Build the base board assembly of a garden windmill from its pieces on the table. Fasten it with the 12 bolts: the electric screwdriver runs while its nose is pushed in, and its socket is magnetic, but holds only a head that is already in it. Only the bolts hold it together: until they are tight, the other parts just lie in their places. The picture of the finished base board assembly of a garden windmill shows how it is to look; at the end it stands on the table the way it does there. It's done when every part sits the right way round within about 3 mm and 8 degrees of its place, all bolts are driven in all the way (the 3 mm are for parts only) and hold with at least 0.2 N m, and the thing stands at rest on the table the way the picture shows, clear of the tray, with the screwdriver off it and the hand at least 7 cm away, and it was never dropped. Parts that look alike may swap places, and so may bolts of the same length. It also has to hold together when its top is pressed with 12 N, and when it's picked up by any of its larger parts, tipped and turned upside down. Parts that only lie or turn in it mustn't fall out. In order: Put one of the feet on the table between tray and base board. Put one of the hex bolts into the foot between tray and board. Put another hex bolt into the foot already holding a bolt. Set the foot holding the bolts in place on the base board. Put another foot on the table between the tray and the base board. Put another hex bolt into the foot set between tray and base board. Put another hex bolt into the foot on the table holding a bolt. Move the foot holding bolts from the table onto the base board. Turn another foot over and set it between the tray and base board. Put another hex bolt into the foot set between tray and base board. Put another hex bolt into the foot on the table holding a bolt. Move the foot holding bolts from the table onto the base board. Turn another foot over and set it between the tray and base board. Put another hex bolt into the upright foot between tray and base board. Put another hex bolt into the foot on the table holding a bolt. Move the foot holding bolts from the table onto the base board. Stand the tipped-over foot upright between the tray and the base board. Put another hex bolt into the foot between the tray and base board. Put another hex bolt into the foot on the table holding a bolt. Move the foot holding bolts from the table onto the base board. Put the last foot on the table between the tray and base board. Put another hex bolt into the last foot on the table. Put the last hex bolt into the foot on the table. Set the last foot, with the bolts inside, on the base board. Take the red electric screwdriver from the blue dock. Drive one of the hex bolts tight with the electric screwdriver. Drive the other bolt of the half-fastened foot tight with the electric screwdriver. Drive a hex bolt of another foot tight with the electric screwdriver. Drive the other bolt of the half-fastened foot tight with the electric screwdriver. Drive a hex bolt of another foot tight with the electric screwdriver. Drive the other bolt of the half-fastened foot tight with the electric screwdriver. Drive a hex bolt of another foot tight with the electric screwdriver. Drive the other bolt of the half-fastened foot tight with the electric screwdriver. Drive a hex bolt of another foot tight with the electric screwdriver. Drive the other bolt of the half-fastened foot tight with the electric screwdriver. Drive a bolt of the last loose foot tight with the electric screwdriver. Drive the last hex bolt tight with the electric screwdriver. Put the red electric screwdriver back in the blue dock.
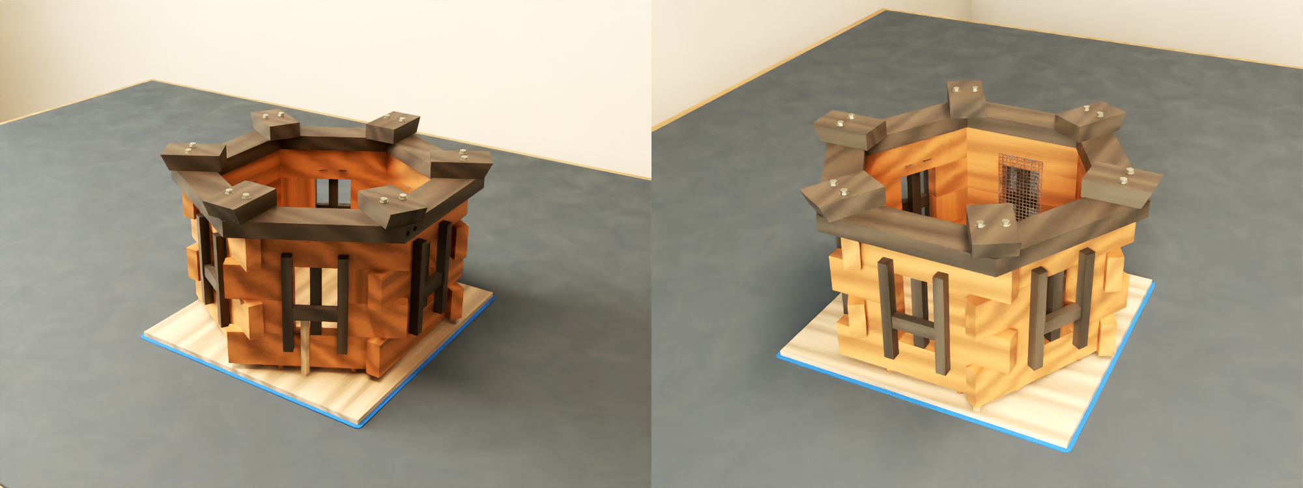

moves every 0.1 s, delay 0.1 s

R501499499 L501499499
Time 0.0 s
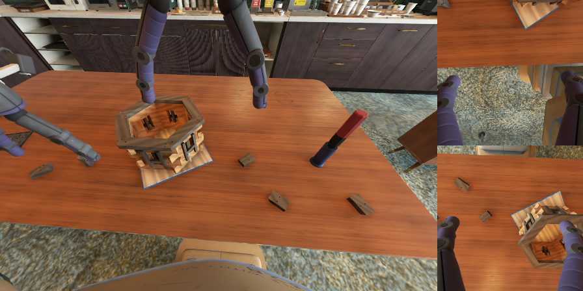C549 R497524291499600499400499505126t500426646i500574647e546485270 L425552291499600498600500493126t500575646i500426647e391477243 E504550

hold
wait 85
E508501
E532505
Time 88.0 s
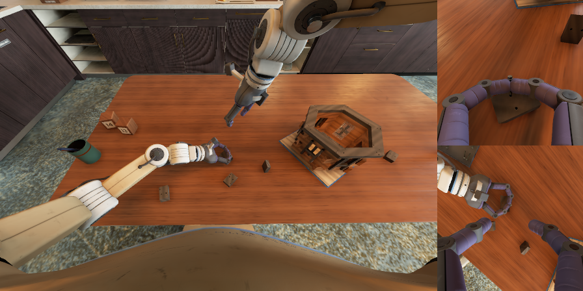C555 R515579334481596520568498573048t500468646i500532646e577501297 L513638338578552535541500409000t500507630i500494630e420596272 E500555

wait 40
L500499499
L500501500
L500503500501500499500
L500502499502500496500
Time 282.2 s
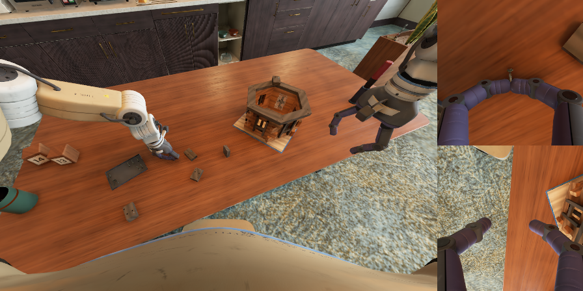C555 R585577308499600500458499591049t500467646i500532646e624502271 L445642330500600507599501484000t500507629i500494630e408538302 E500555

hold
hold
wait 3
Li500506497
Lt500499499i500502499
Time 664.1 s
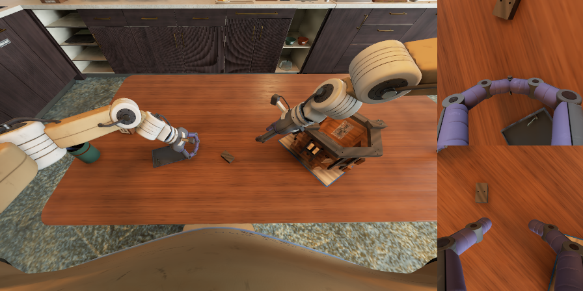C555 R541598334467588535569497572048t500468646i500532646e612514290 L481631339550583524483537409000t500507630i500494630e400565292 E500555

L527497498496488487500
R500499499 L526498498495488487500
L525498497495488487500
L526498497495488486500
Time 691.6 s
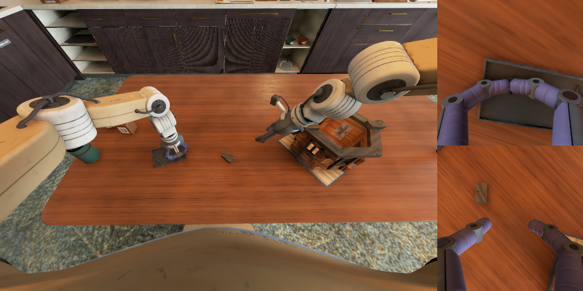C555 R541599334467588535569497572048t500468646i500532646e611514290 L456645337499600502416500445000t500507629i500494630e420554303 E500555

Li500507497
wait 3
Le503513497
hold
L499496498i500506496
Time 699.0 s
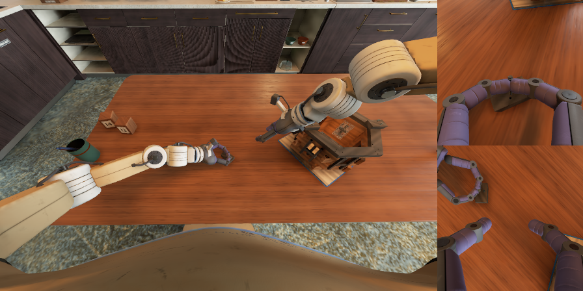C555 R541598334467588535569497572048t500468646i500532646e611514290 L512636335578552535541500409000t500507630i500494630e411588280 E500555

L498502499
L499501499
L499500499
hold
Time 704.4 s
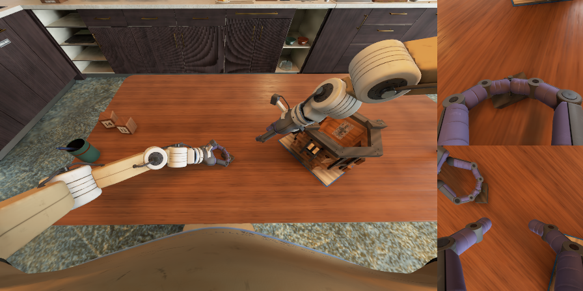C555 R541598334467588535569497572048t500468646i500532646e611514290 L512639335578551535541500409000t500507630i500494630e411589279 E500555

L498500498504500492500
L497500499505500491500
L497500498505500489500e501506491
L497501498505500488500
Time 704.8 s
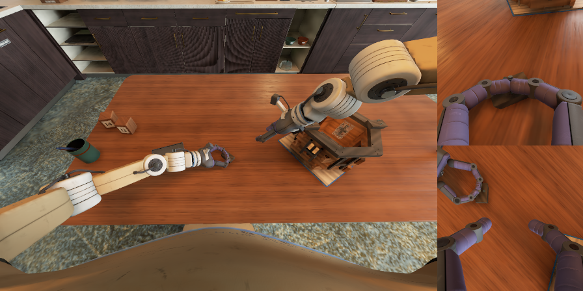C555 R541598334467588535569497572048t500468646i500532646e611514290 L511639335584539538541500409000t500506629i500495630e411592275 E500555

L498501498506500487500t500499500i500505497
L498502498506499487500
L498502498505499490500i500502499
L499500498t500500499i500499500
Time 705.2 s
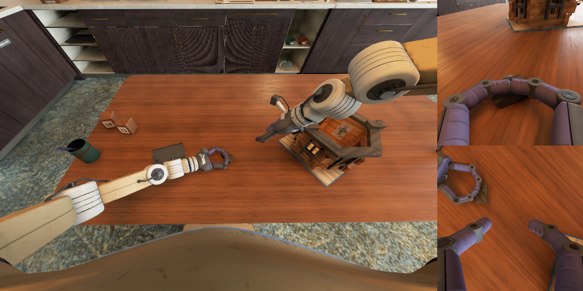C555 R541599334467588535569497572048t500468646i500532646e611514290 L511640335589521540541500409000t500507629i500495630e414596271 E500555

Lt500502500i500497500
Lt500505500i500495500
Lt500509500i500491500
Lt500507500
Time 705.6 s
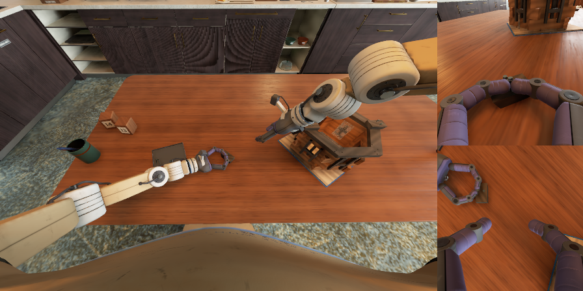C555 R541599334467588535569497572048t500468646i500532646e611514290 L511640335589520540541500409005t500512629i500490630e414596271 E500555

Li500495501
Lt500501501
hold
Li500499500
L497497498
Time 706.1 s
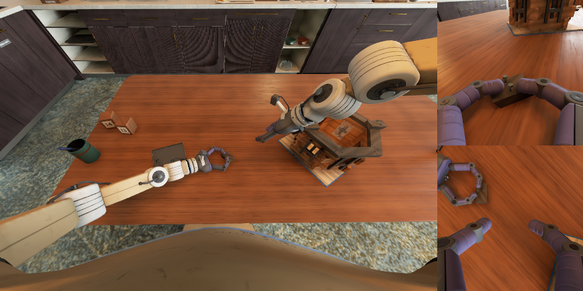C555 R541599334467588535569497572048t500468646i500532646e611514290 L511640335589520540541500409014t500516630i500485631e414596271 E500555

L493495496
R497501499 L489485495
R492505498499500499500 L487473496
R484511499497500497500 L482465498498500503500
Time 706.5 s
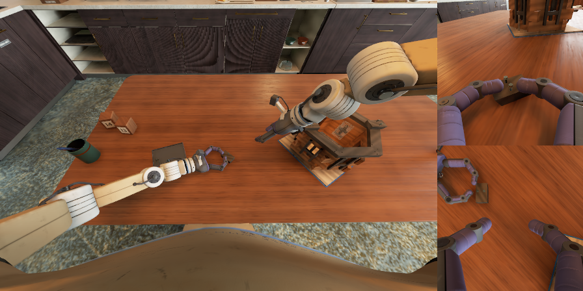C555 R539601334467588534569498572048t500468646i500532646e610514292 L506632334589520541542500409015t500516630i500484630e407594269 E500555

R475518500496500496500 L474462499497501507500
R467525500495500494500 L467461499496501510500e459469509
R461529499494500494500 L465461500495501510500
R460530498494499494500 L466463499495500510500
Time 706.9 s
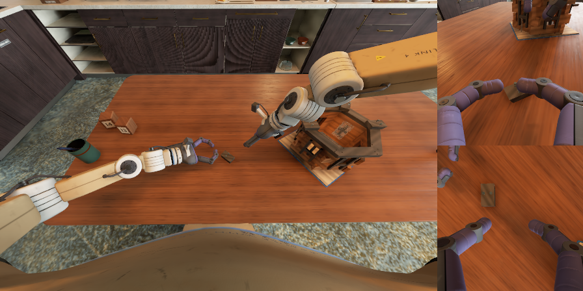C555 R528610334474593527569498573048t500468646i500532646e592518301 L495619333586533539541500409015t500516630i500484630e391583271 E500555

R461531498494499494500 L467463499495501510500
R468531499495500495500 L469464499496501510500
R477531499497500496500 L472467500496501510500
R487526499499500498500 L478473500496500508500
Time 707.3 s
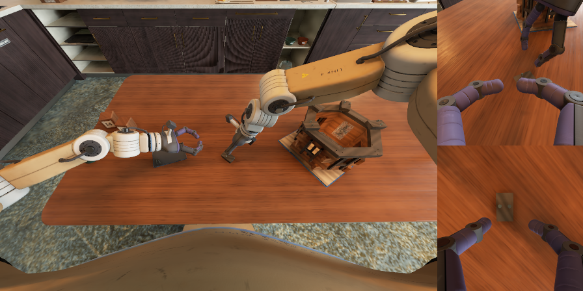C555 R514624334481596519568499573048t500468646i500532646e573527306 L482606333580547537541501409015t500516630i500484630e381569273 E500555

R496519499 L486481500497500505500
R501511499 L493490499
hold
L500498499
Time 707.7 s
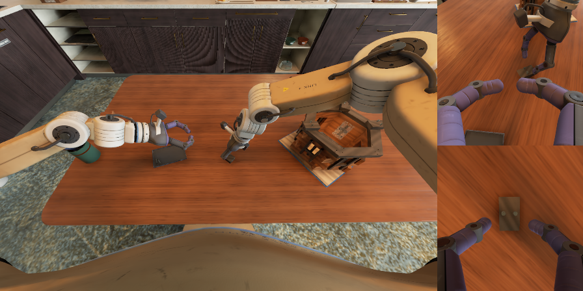C555 R513630334482596519568498573048t500468646i500532646e570532306 L477601333578552536542500409015t500516630i500484630e378564273 E500555

hold
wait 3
L501498499500500501500
hold
hold
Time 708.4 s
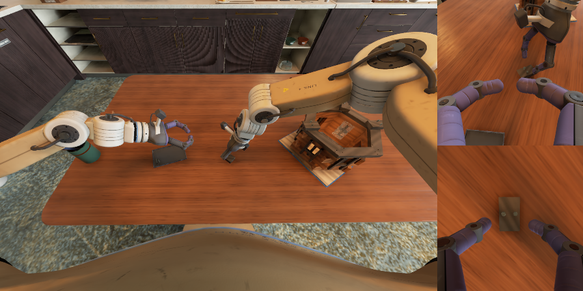C555 R513630334482596519568498573048t500468646i500532646e570532306 L477601333578552535541500409015t500516630i500484630e378564274 E500555

hold
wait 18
R500503499500499500500
R499508500500497500500
R499513501500497500500 L501499499
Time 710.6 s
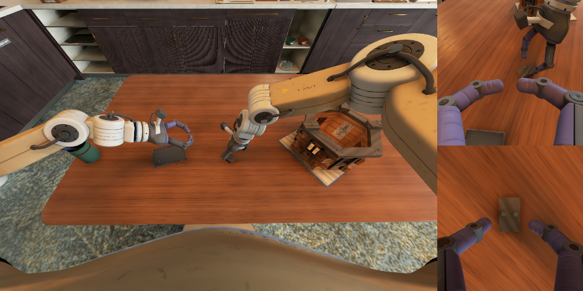C555 R512632334481596519567498575048t500468646i500532646e569533306 L477601333578552535541500409015t500516630i500484630e378564274 E500555

R498516502500498500500
R497516501
R498513501
R500508500
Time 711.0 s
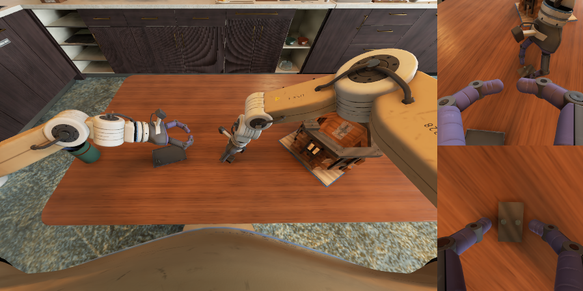C555 R511639335481597518565499576048t500468646i500532646e567538306 L477601333578552535541500409015t500516630i500484630e378564274 E500555

hold
hold
Rt500502500i500498500
Rt500511500i500488500
Rt500511500
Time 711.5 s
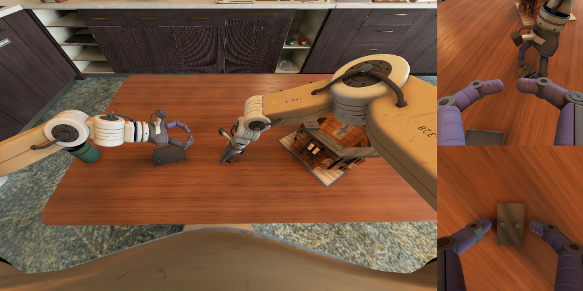C555 R511640335481596518565499576045t500469646i500531646e566539306 L477601333578552535541500409015t500516630i500484630e378564274 E500555

Rt500511500i500488500
Rt500503499i500494498
Rt500513495i500479492
Rt500522490i500466483
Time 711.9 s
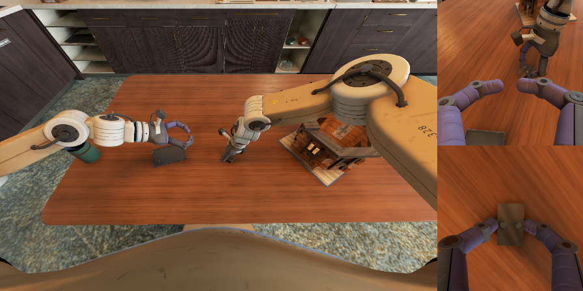C555 R511639335481596518565498576030t500477646i500523647e567539306 L477601333578552535541500409015t500516630i500484630e378564274 E500555

Rt500526488i500464481
Rt500527488i500463481
hold
hold
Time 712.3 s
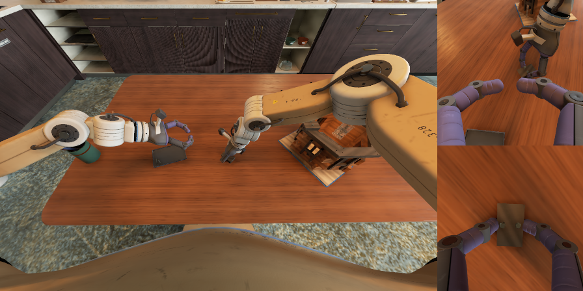C555 R511640335481596518565499576027t500478645i500522646e567539306 L477601333578552535541500409015t500516630i500484630e378564274 E500555

Rt500526489
hold
hold
hold
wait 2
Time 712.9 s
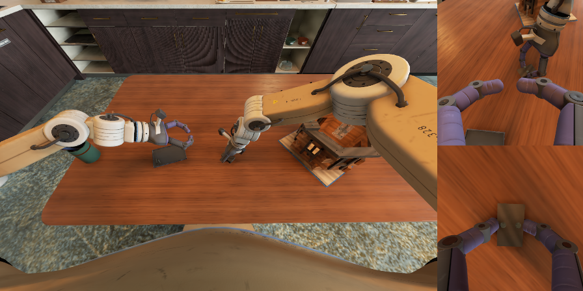C555 R511640335481596518565498576027t500478645i500522646e567539306 L477601333578552535541500409015t500516630i500484630e378564274 E500555

hold
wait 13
R501498499
R501492499
R501485498
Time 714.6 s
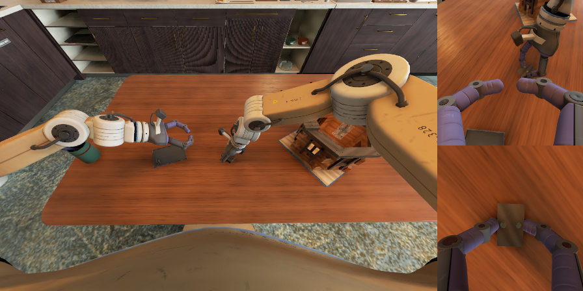C555 R511639335481596518565498576027t500478645i500522646e567538306 L477601333578552535541500409015t500516630i500484630e378564274 E500555

R503476496500501501500
R506471495499504501500
R510471493496511502500
R513476491494519503500
